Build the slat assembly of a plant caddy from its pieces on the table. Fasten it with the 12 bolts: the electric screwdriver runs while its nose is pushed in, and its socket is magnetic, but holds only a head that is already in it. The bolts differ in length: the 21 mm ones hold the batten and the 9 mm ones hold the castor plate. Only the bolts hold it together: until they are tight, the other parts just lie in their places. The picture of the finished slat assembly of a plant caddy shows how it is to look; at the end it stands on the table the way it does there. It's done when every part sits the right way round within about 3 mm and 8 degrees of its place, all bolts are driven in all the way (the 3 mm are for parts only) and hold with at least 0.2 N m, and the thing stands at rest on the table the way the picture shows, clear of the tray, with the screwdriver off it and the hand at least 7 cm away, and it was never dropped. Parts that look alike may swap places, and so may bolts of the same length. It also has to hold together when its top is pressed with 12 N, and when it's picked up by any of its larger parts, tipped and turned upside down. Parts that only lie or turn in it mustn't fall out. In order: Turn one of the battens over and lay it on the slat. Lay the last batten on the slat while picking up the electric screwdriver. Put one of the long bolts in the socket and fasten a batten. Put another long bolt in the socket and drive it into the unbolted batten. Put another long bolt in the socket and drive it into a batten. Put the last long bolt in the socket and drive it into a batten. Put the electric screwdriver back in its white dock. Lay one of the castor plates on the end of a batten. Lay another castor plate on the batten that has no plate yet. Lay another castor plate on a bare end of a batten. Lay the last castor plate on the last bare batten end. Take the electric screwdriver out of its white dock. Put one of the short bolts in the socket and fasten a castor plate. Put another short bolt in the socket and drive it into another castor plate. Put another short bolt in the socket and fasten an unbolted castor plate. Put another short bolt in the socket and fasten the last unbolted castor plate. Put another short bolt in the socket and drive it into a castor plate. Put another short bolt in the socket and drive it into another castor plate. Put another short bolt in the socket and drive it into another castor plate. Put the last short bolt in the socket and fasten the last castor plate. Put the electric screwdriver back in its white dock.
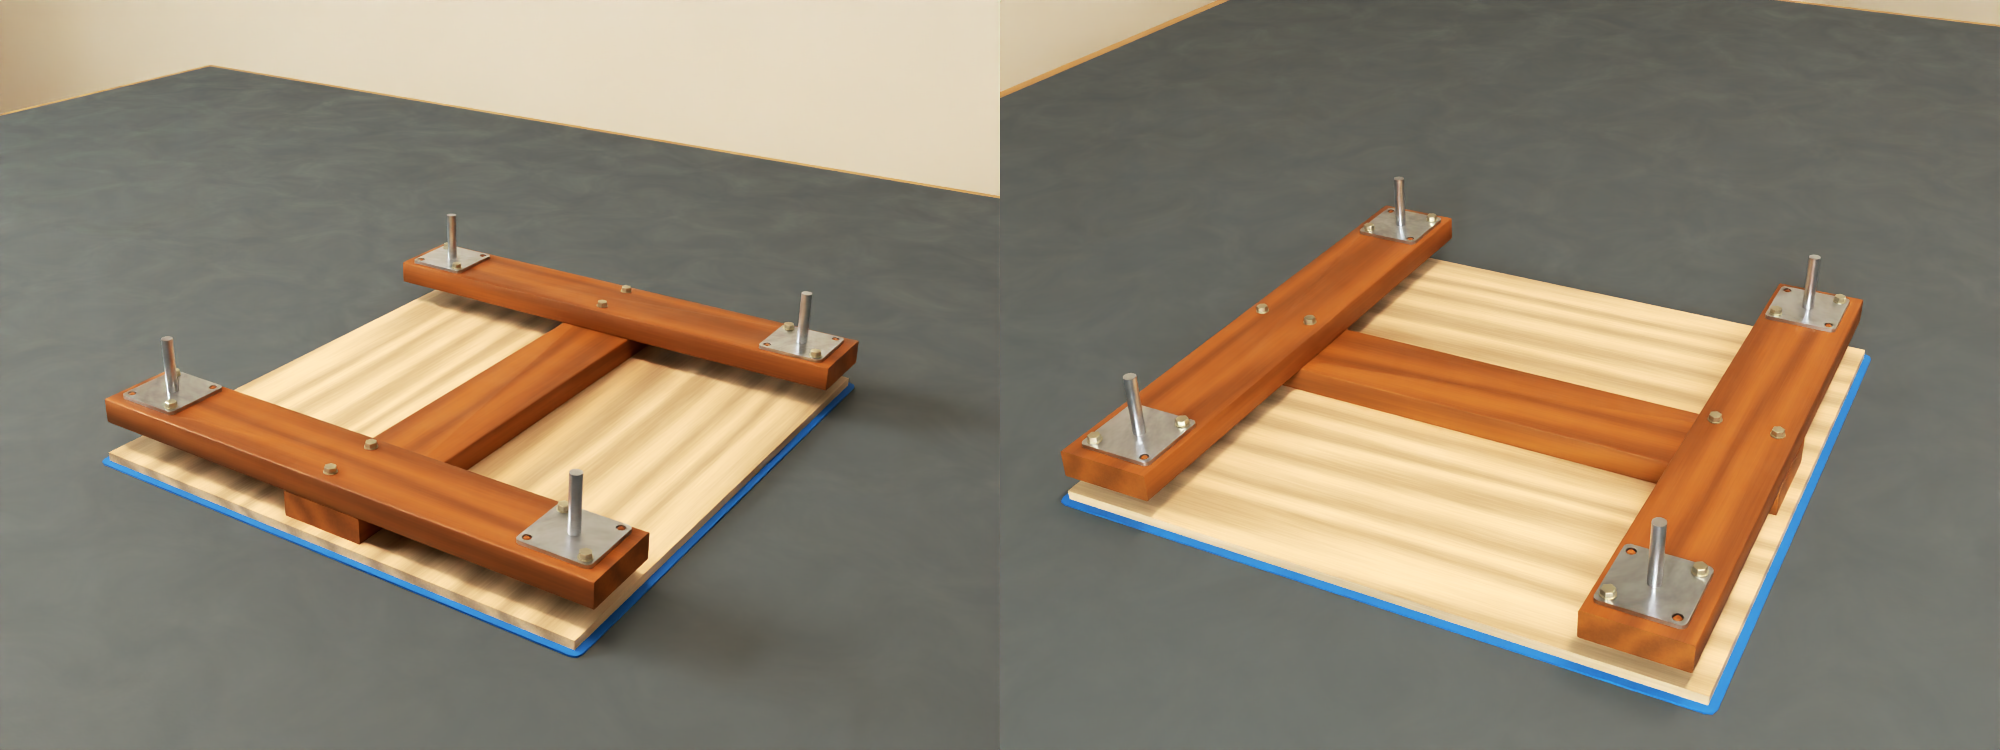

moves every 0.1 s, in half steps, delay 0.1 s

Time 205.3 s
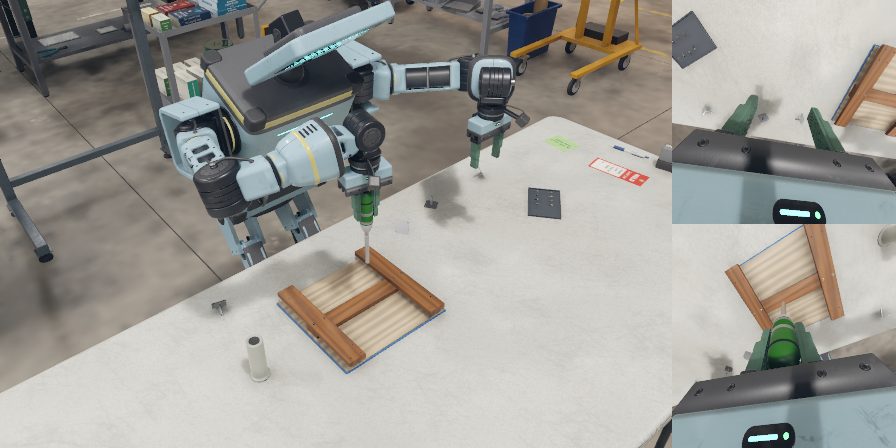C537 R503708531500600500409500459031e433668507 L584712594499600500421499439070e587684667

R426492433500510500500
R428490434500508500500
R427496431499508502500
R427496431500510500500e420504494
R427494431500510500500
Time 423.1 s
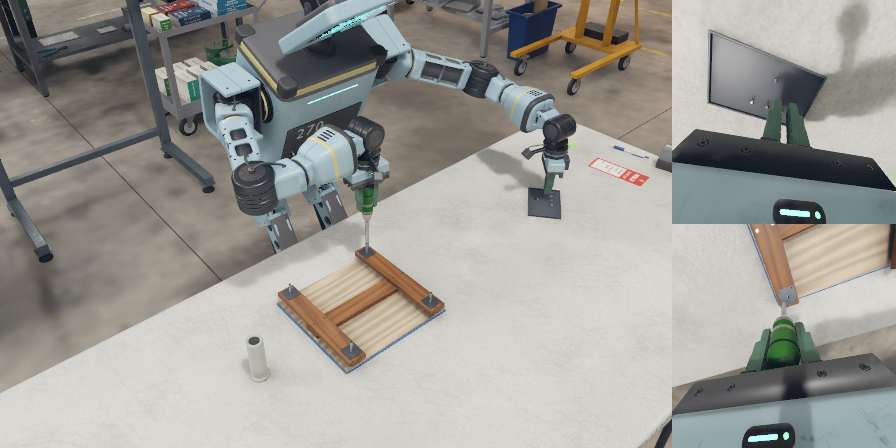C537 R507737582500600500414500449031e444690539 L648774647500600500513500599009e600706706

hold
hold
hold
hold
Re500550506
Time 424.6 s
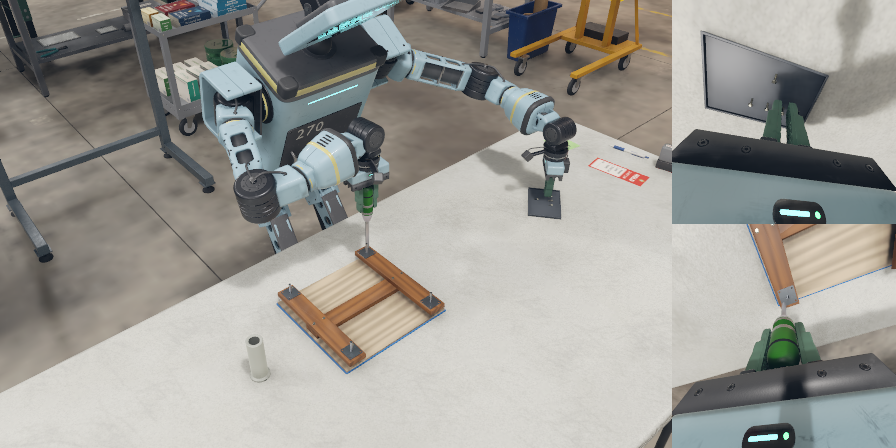C537 R507738582500600500414500449031e444696540 L648777647500600500518500598009e600707705

L502512501
L500510500
R500508500 L498510499
hold
L500500500
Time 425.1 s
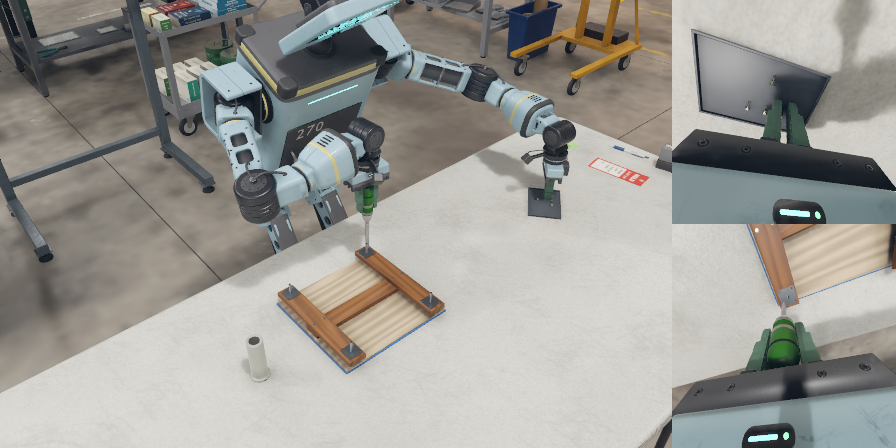C537 R507738582500600500414500449031e444696540 L649779647500600500518500598009e600708705

hold
hold
L501500498
hold
hold
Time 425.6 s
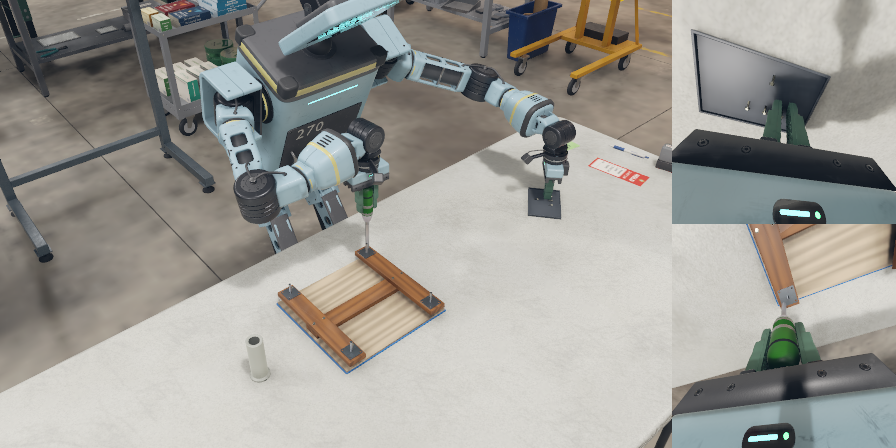C537 R507738582500600500414500449031e444696540 L649779647500600500518500598009e600708705

R500508500 L501500498500500500491
hold
hold
hold
hold
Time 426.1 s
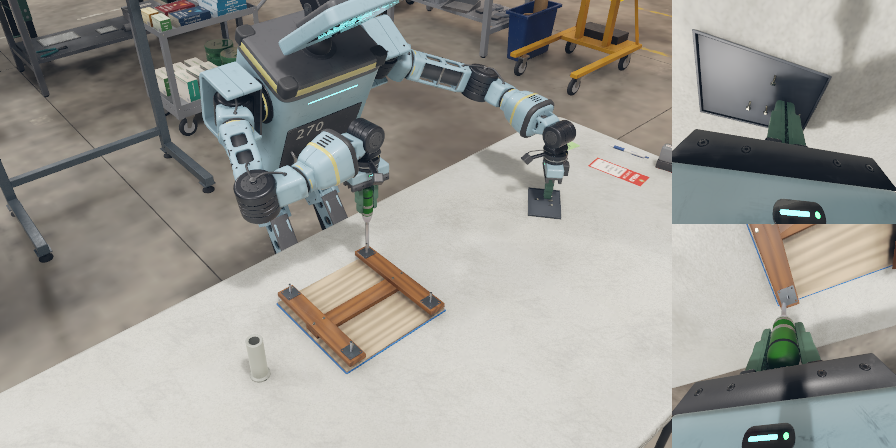C537 R507738582500600500414500449031e444696540 L649779647500600500518500598002e600708704

R500508500
hold
hold
hold
L500500500
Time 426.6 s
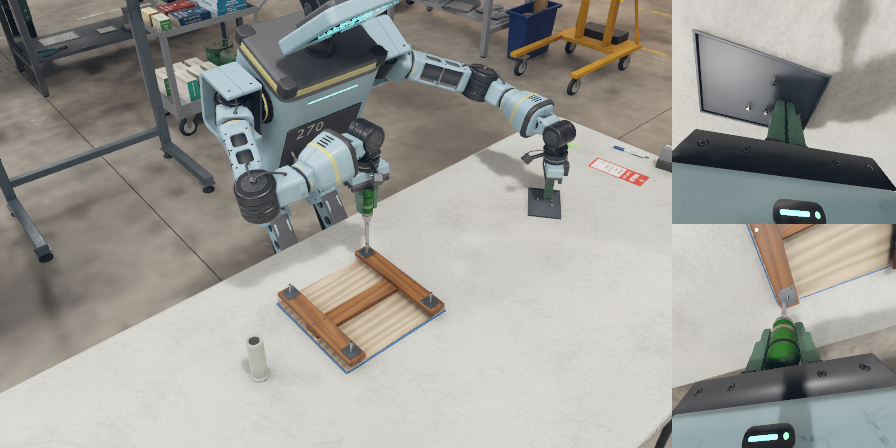C537 R507738582500600500414500449031e444696540 L649779647500600500518500598002e600708704

R500494500e497488497 L500486500
R500474500e498462493 L500464500
R502450501 L495444496499496502500
R506426500e509440497 L484436491498488506500
R524422497e519424500 L461448476494462513500
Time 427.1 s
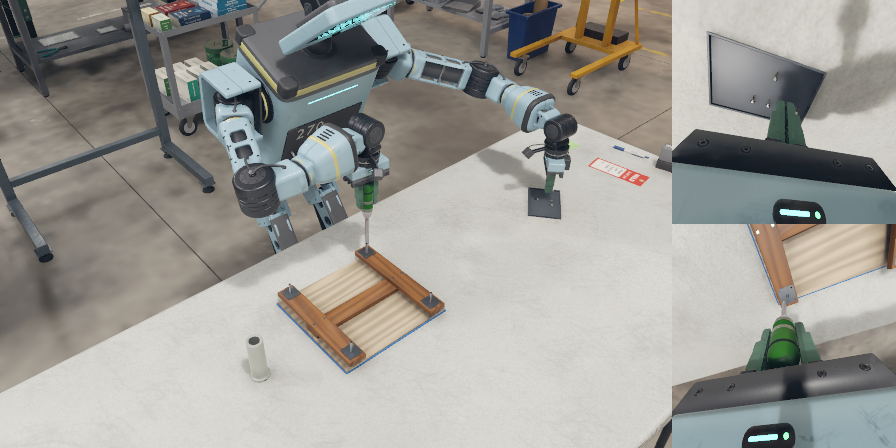C537 R507733582500600500414500449031e445690539 L648772646500600500517500599002e600706706

R546432493 L436468462493434523500
R565442493 L421484451495418530500
R576444490e553444525 L416486445498414535500
R581448489e552436529 L413490444501414538500
R581448489 L412490446505416539500
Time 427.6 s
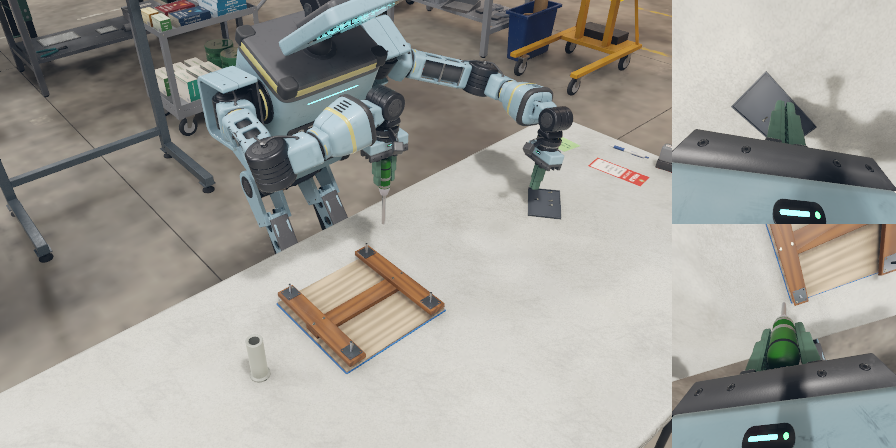C537 R520715581499600501414499449031e455674542 L631763636482598489458502591002e600706707

R576452492 L411492448510418541500
R574452491 L414486446514420544500e496512493
R553478491 L416488447517422547500
R528506496 L416486447521424548500
R509514497 L413484448526428550500
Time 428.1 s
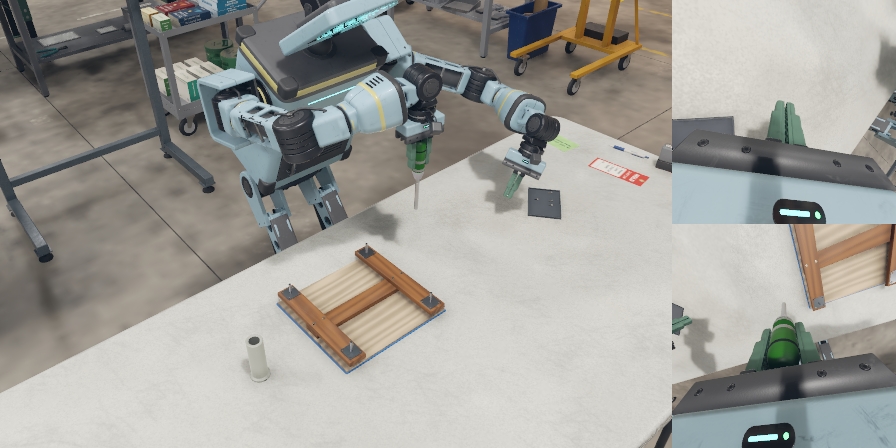C537 R540704579499600500414499449031e470665552 L607760620458587475412468534002e599711704

L413482448530430553500
R500502500 L415484449534432554500
L415486451535436557500e491520483
L417486449539440558500
L418484448543444559500
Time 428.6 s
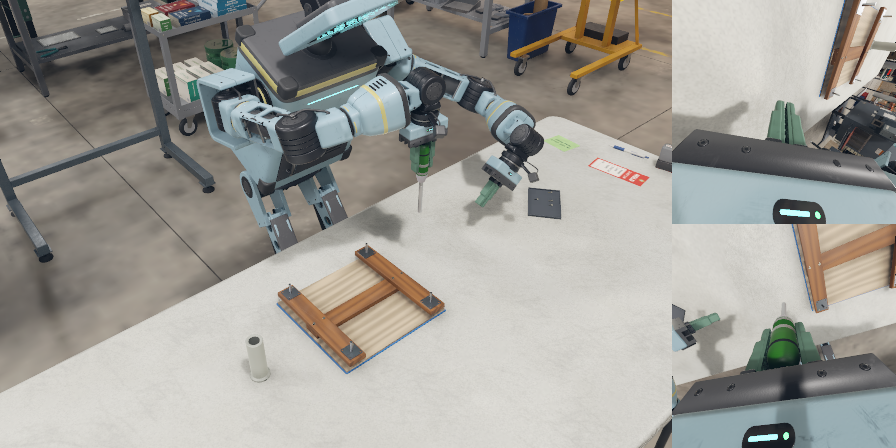C537 R541706578500600500414500449031e470666552 L584755606438570463439428466002e597717700

R498500499 L416484447544448562500
L418484448546452562500
L417484449550456563500e486524471
L417482449553460566500
L420482448553466566500
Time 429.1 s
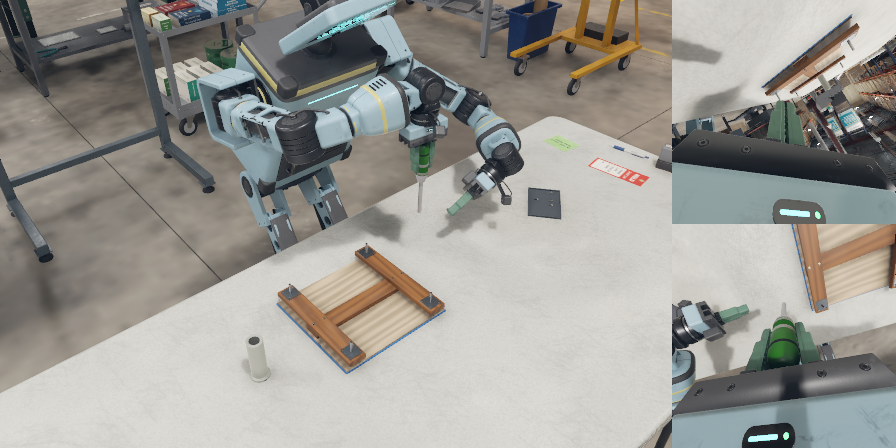C537 R541706578500600500414500449031e470666552 L561751591423546455510439421002e593724692

L423484451551470564500
L433486459546478554500
L449490470535486542500
L472494483521492525500
L489498495
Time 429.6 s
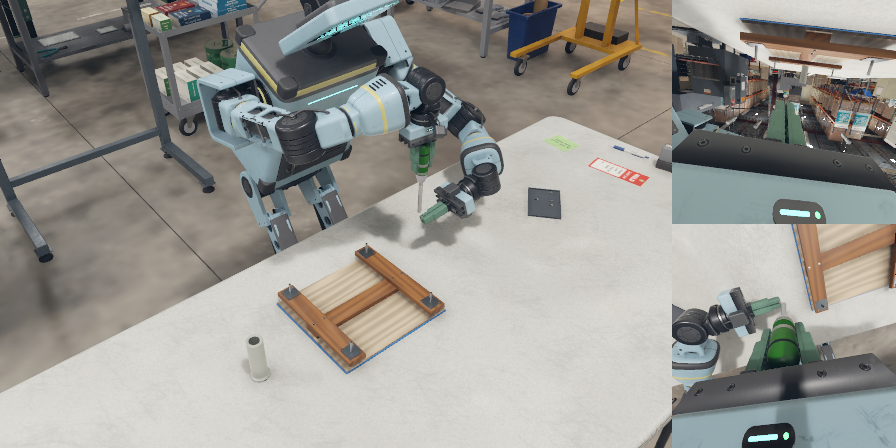C537 R541706578500600500414500449031e470666552 L542747578416522451550494413002e587731683

hold
hold
hold
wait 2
R500500500501494498500
R501508498501480498500
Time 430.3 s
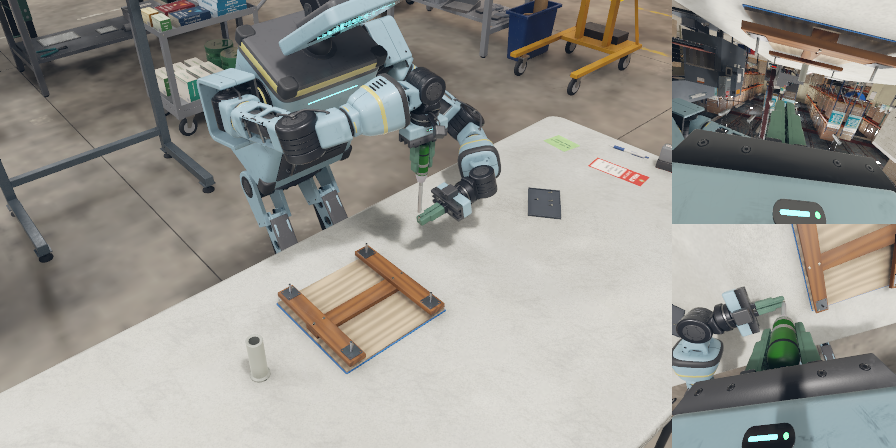C537 R541706578500600500414500449031e470666552 L541747578416521450551500414002e586731682

R501514498500468500500
R501512498500466500500
R500508500500466500500
R500506500500466500500
R499506502500466500500
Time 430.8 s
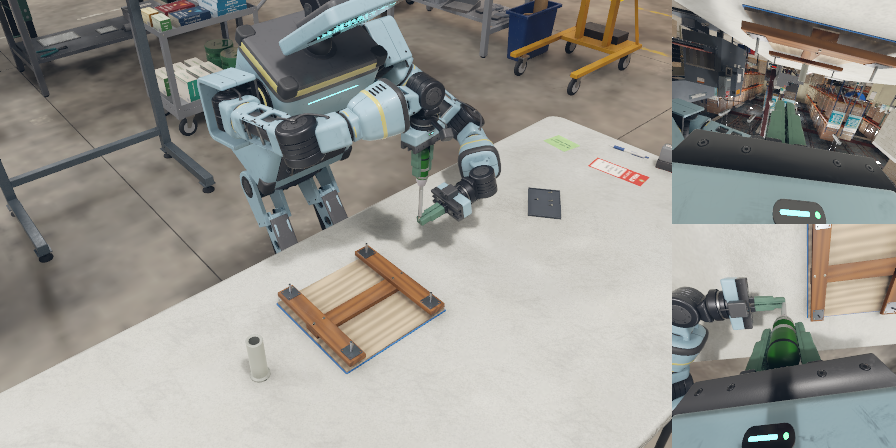C537 R541708578500600500428501430031e470669551 L541747578416521450551499414002e586731682

R499504502500466500500
R500502500500472500500
R500502500500484500500
hold
hold
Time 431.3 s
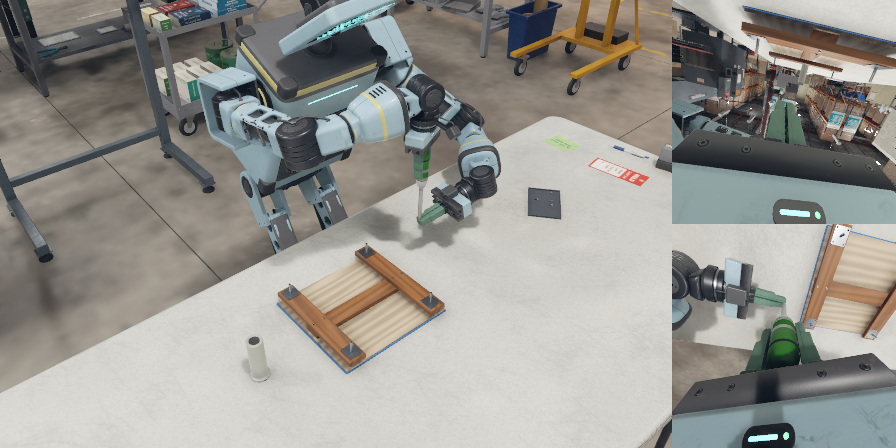C537 R541710578500600501452501412031e470670551 L541747578416521450551500414002e586731682

hold
R500500500500506500500
R500500500500534500500
R500502500500564500500
R500502500500578500500
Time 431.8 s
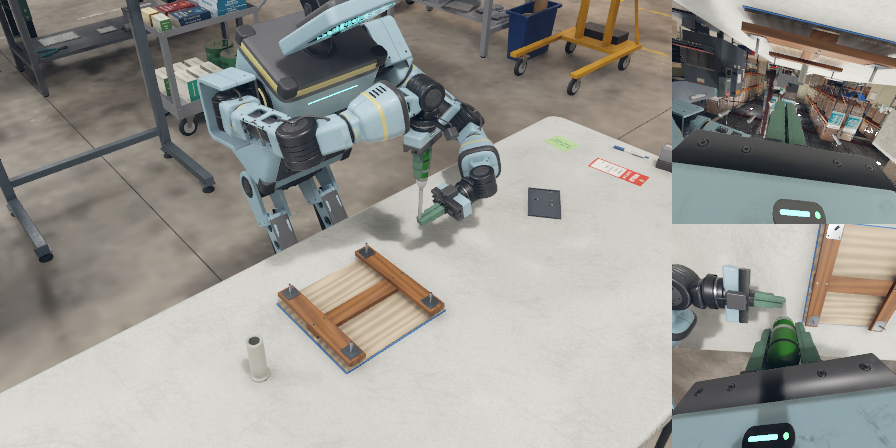C537 R541710578500600500437500422031e470670551 L541747578416521450551499414002e587731682

R500500500500580500500
R500500500500578500500
R500502500500578500500
R498502499502580501500
R498502499502580501500
